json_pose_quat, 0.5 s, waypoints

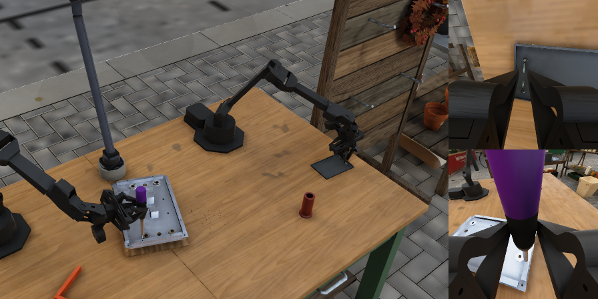R 396 -118 964, 9 93 -37, 100 -10 0, 31. L 478 778 789, 2 17 -98, -9 -98 -17, 12. Camera 1455 -764 2194, -58 52 -63, 63 77 7
{"right": {"position": [0.396, -0.118, 0.964], "rotation": [0.377, -0.613, -0.556, -0.417], "gripper": 0.031}, "left": {"position": [0.478, 0.778, 0.789], "rotation": [0.088, -0.995, 0.044, -0.006], "gripper": 0.012}}

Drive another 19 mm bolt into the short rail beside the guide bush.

{"right": {"position": [0.397, -0.117, 0.960], "rotation": [0.377, -0.612, -0.558, -0.414], "gripper": 0.021}, "left": {"position": [0.481, 0.780, 0.783], "rotation": [0.090, -0.994, 0.068, -0.009]}}
